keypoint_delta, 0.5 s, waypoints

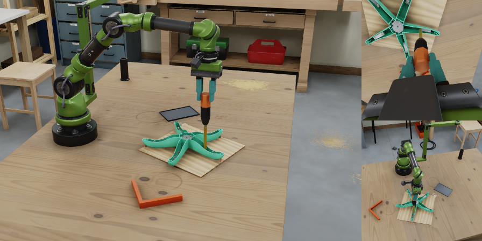R 80 579 1375, -3 99 -10, 95 -1 -30, 31. Camera 809, 0 44 90, 100 1 0

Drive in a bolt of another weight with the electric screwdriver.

R501501499509500497490500503
